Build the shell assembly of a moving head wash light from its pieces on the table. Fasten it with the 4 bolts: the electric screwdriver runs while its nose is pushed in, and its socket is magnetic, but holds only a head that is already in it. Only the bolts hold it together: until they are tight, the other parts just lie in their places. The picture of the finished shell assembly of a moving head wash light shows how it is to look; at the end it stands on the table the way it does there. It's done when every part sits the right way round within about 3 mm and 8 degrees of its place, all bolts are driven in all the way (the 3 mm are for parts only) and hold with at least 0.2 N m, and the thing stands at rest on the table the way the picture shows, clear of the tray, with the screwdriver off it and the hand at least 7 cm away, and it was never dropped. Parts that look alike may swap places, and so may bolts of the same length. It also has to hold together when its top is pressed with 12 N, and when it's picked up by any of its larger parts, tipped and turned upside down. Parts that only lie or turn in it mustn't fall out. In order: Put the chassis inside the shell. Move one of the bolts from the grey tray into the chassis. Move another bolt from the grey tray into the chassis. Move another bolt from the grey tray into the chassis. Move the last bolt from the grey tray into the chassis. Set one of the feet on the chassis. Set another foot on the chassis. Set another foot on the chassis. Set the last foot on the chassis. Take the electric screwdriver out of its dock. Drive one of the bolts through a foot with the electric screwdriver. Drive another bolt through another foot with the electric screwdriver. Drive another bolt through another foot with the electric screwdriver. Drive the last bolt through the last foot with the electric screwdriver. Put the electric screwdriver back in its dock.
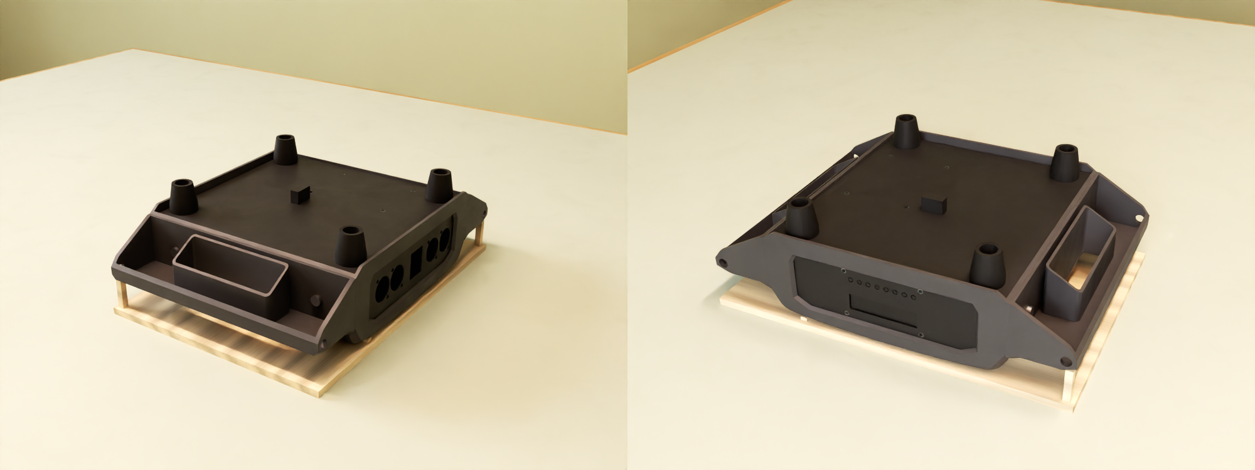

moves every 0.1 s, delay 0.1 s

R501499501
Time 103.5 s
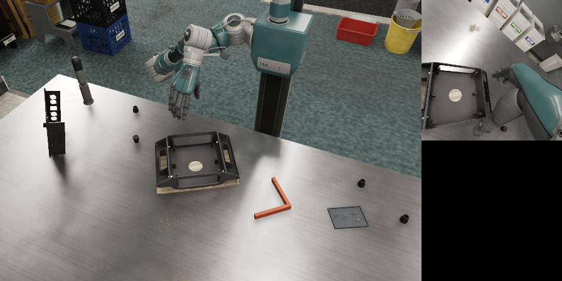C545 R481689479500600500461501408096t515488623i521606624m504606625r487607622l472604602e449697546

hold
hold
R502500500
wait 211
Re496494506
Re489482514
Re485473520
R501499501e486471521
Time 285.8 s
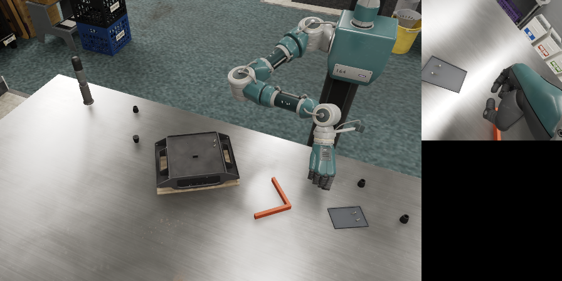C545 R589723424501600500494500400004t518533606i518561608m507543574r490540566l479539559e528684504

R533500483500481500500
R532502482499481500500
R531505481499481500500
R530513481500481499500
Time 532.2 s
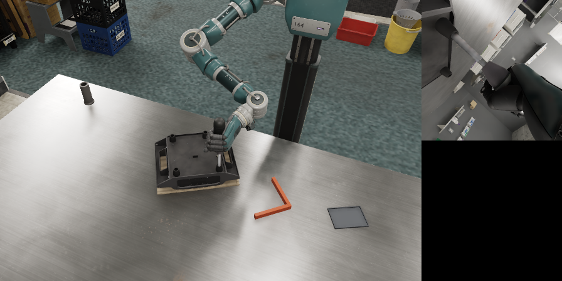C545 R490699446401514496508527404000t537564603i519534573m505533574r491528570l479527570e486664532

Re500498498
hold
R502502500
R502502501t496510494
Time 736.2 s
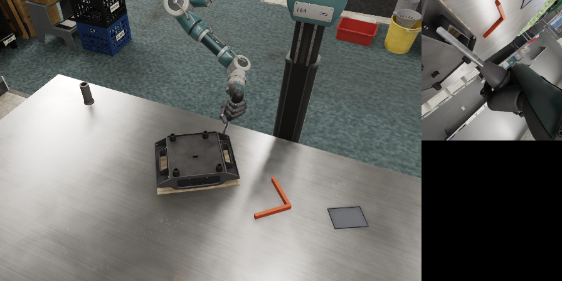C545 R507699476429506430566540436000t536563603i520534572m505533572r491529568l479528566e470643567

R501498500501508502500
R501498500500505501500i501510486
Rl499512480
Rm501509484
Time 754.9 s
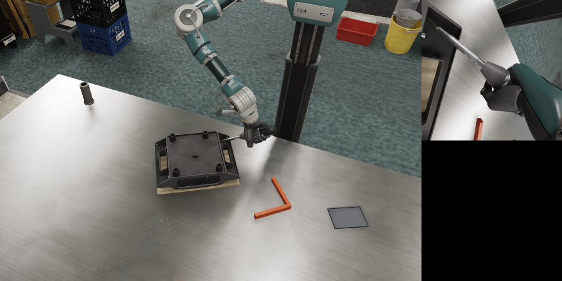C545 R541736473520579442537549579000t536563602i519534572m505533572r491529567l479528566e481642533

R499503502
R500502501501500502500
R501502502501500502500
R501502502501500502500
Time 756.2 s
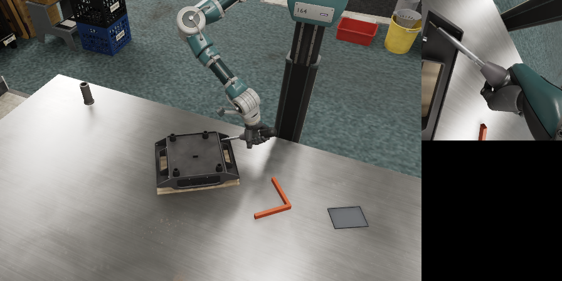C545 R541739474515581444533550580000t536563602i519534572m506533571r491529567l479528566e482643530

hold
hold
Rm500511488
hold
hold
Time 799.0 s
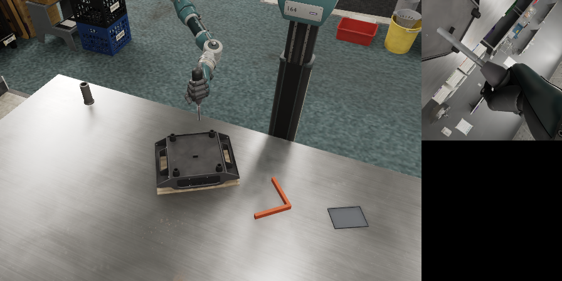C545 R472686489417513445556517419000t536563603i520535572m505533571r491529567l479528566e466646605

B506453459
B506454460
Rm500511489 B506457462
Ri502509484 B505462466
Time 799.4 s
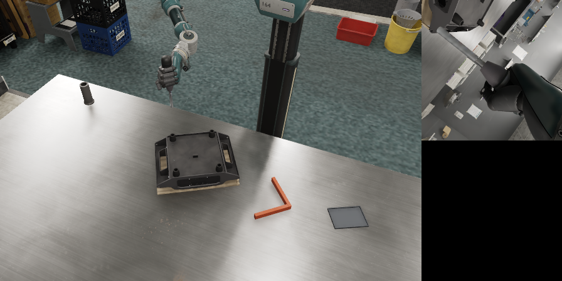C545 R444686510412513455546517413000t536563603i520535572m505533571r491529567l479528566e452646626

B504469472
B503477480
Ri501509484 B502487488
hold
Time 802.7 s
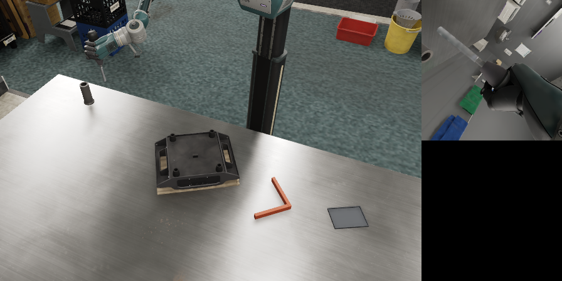C545 R371686561405512528474517405000t536563603i520535572m506533571r491529567l479528566e441640643

R484504511500507499500
R494507505
R500506501l499512480
R502503500500500500500
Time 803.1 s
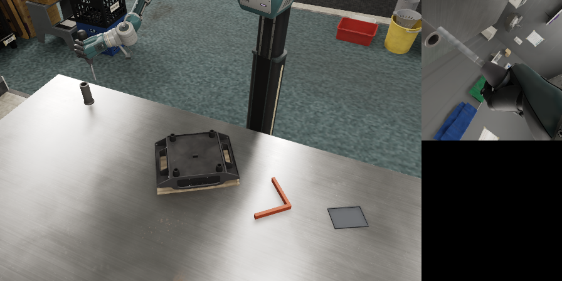C545 R362688567408512538464518408000t536563603i520535572m506533571r491529567l479528566e441643641

Rm499511488
hold
R502498500499500499500
hold
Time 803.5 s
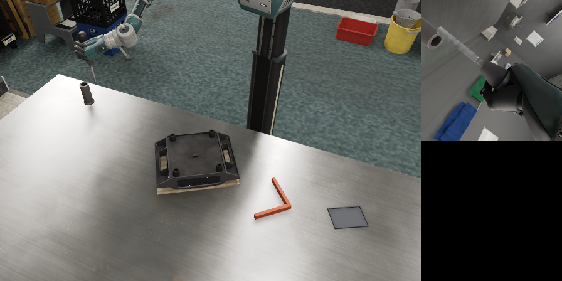C545 R362690567408511539464518409000t536563603i520535572m505533571r491529567l479528566e441644641

hold
hold
Rm500511489
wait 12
Rr498512488
hold
hold
hold
hold
Rl499512479
hold
hold
hold
Ri501508483
hold
hold
hold
Rr499512488
R500498500
R496499501
R490499502
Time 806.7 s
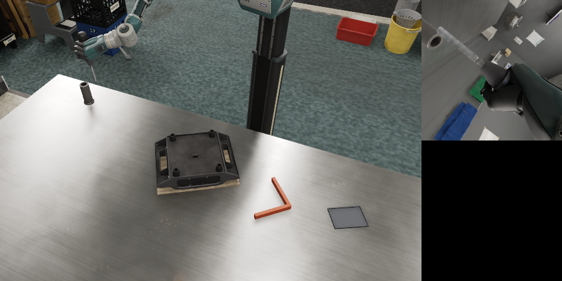C545 R362690567409512539464517408000t536563603i520535572m505533571r491529567l479528566e441644641

R482499503
R476499504
R474501504
R478504504
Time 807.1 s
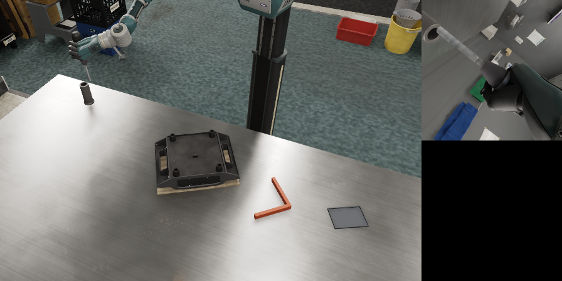C545 R354690568409512539463517409000t536563603i520535572m505533571r491529567l479528566e441645639

R487507502
R495510500i501509484
R500512499
R501514500
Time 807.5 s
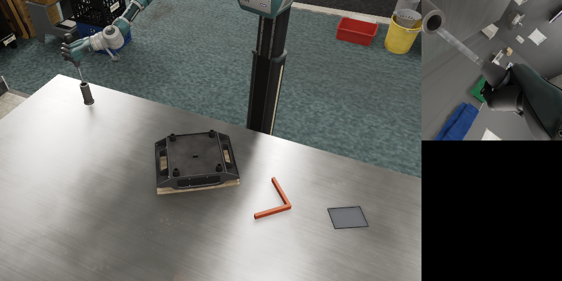C545 R347694568409512539464517409000t536563603i520535572m505533571r491529567l479528566e441648636

R502516500
R503518500
R504520500
R504522500e502512491
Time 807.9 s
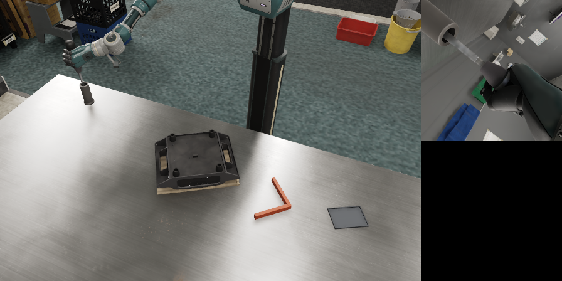C545 R347701568409512539464517408000t536563603i519535572m505533571r491529567l479528566e442653633

R503522500
R502519500
R502517499
R502511499
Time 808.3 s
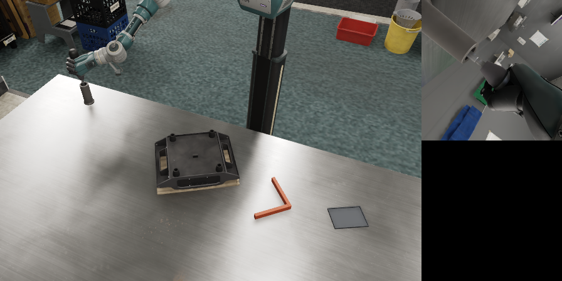C545 R348710568409512539464517408000t536563603i519535572m505533571r491529567l479528566e444658630

R502504499
Rl500512479
hold
Rr499512487
hold
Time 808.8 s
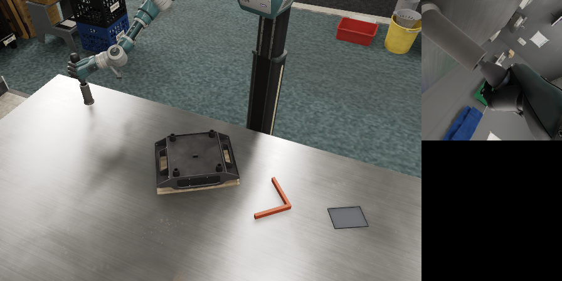C545 R348714568409512539464517408000t536563603i519535572m505533571r492529567l479528566e444660628

hold
hold
hold
hold
Rl499512480
Rr498512488
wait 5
R501500500
R501502501
R501504501
R501504501
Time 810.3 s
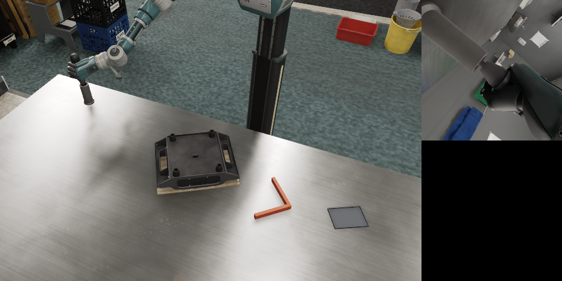C545 R347714568408512539464517408000t536563603i519535572m505533571r491529567l479528566e445661628

R501504500
R501504500
R501504501
R501504501
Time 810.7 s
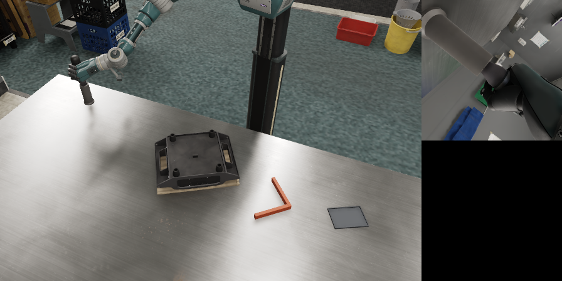C545 R347717568408512538464517408000t536563603i519535572m505533571r491529567l479528566e445662627

R500503501
R501498500500500499500
R500497500500500500500
hold
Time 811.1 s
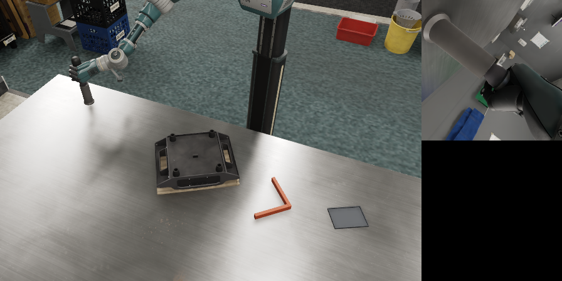C545 R348718568408513538465518408000t536563603i519535572m505533571r491529567l479528566e445662627

hold
hold
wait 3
R500499501500501501500t498501501i501502499m500505495r499506493l499508489
Rt499490510i500499516m500504506r500502500l499508490
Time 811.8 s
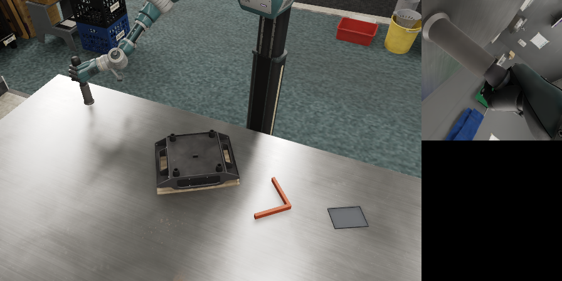C545 R348718568408513538465518408000t536563603i519535572m505533571r491529567l479528566e445662627

Rt494465522i502520545m499518535r499507522l500504503
Rt484443521i502556552m499548550r497529547l498513527
Rt487443510i503565533m498566541r496561550l495546540
Rt488462499i499544505m499553517r498569528l492568526
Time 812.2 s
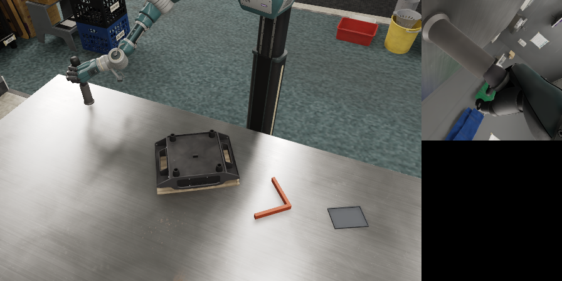C545 R348718568408513538464518408035t526518628i522572627m504564618r489545607l478537588e445663626

Rt491479495i499518497m500520502l497557505
Ri499510497m500510499l501524495
Rr500506498l502508496
Ri500502499l501505497
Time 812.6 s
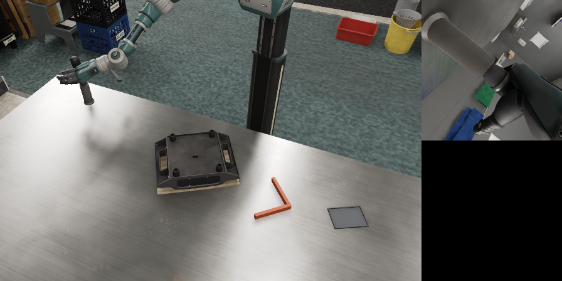C545 R348718568408512538464517408096t516489623i521604625m504603626r488605622l471598606e445663626

hold
R502499501
R506499499
R513499496
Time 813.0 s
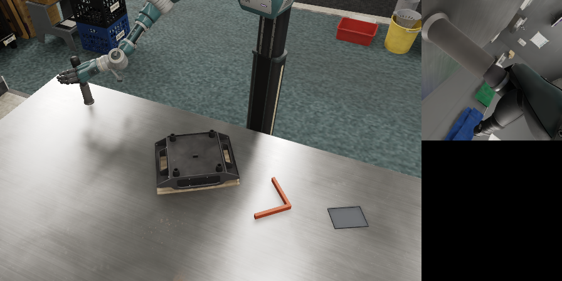C545 R348718568408512538464517408096t515488623i521602625m504606625r488607621l472602603e445663626

R525499490
R534499486
R538498483
R539495482
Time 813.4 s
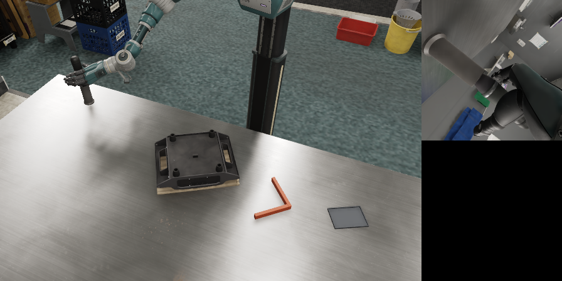C545 R358718564408512538464517408096t515488623i521602625m504606625r488607621l472603603e447663629

R539488481
R536480483
R532474486
R526475490e497493505
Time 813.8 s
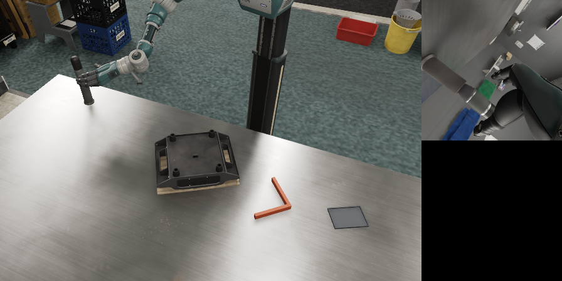C545 R373712556408512538464517408096t515488623i521602625m504606625r488607621l472603603e449665631

R518481494
R510488498
R505494500
hold
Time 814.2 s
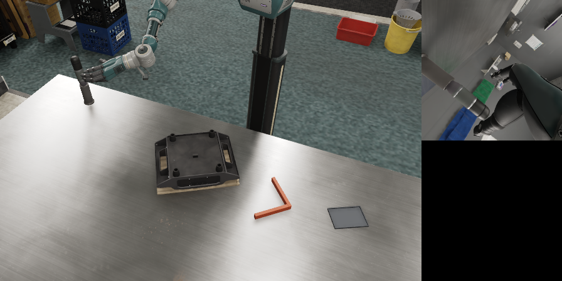C545 R380705554408512538464517408096t515488623i521602625m504606625r488607621l472603603e448662633

hold
hold
hold
hold
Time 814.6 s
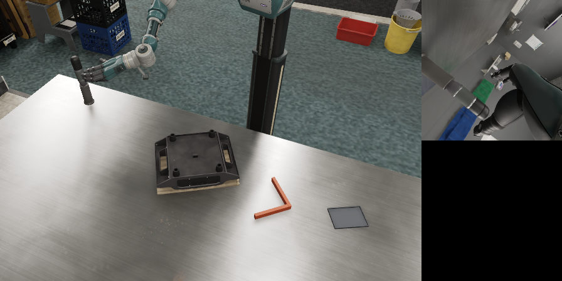C545 R380705554408512538464517408096t515488623i521602625m504606625r488607621l472603603e448662633

hold
hold
hold
hold
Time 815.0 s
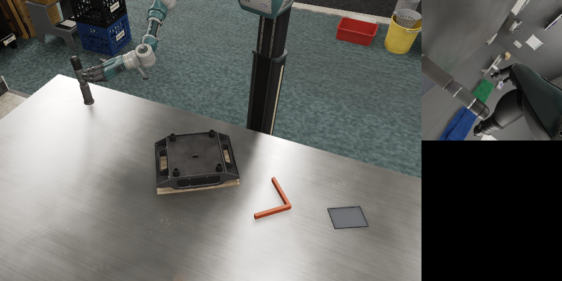C545 R380705554408512538464517408096t515488623i521602625m504606625r488607621l472603603e448662633

done
